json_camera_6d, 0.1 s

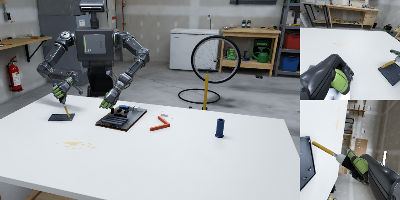R -596 -3 1603, -76 61 -23, 39 14 -91, 0, tips 65 97 77, 22 31 74, 5 28 63, -11 28 59, -27 38 70. L -299 40 1611, -63 67 41, 10 -45 89, 0, tips 21 -44 80, 17 -47 124, 6 -44 74, -10 -40 66, -22 -38 60. Base. Camera 1476, 0 -93 -36
{"right": {"position": [-0.596, -0.003, 1.603], "rotation": [0.525, 0.779, 0.343, 0.391, 0.137, -0.910], "gripper": 0.000, "thumb": [0.065, 0.097, 0.077], "index": [0.022, 0.031, 0.074], "middle": [0.005, 0.028, 0.063], "ring": [-0.011, 0.028, 0.059], "little": [-0.027, 0.038, 0.070]}, "left": {"position": [-0.299, 0.040, 1.611], "rotation": [-0.774, -0.596, -0.214, 0.100, -0.450, 0.887], "gripper": 0.000, "thumb": [0.021, -0.044, 0.080], "index": [0.017, -0.047, 0.124], "middle": [0.006, -0.044, 0.074], "ring": [-0.010, -0.040, 0.066], "little": [-0.022, -0.038, 0.060]}, "base": [0.000, 0.000, 0.000]}

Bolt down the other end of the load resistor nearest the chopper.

{"right": {"position": [-0.578, -0.013, 1.593], "rotation": [0.419, 0.814, 0.401, 0.385, 0.241, -0.891], "gripper": 0.000, "thumb": [0.064, 0.096, 0.080], "index": [0.021, 0.031, 0.070], "middle": [0.005, 0.031, 0.059], "ring": [-0.011, 0.030, 0.055], "little": [-0.027, 0.039, 0.068]}, "left": {"position": [-0.299, 0.039, 1.611], "rotation": [-0.775, -0.595, -0.214, 0.100, -0.450, 0.888], "gripper": 0.000, "thumb": [0.022, -0.044, 0.080], "index": [0.017, -0.047, 0.124], "middle": [0.006, -0.043, 0.075], "ring": [-0.010, -0.040, 0.065], "little": [-0.022, -0.038, 0.060]}, "base": [0.000, 0.000, 0.000]}
